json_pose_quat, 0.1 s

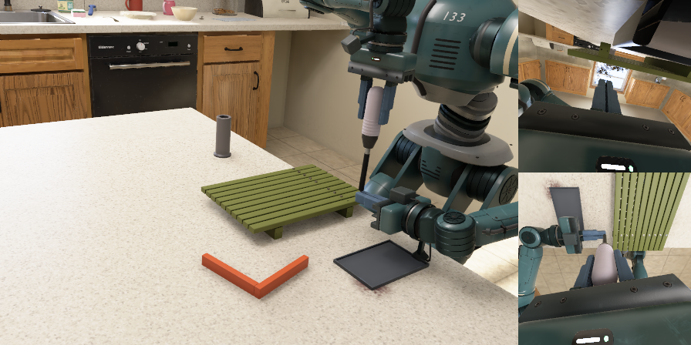R 419 148 237, 0 0 -100, 24 -97 0, 34. L 418 157 68, 2 -99 -11, 100 3 0, 1. Base. Camera 1098 768 485, -52 -76 -39, -84 54 7
{"right": {"position": [0.419, 0.148, 0.237], "rotation": [0.002, -0.993, -0.122, -0.001], "gripper": 0.034}, "left": {"position": [0.418, 0.157, 0.068], "rotation": [0.477, 0.520, 0.533, -0.465], "gripper": 0.001}, "base": [0.000, 0.000, 0.000]}

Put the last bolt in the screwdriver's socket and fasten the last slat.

{"right": {"position": [0.418, 0.148, 0.238], "rotation": [0.002, -0.979, -0.203, -0.001], "gripper": 0.000}, "left": {"position": [0.417, 0.157, 0.067], "gripper": 0.000}}
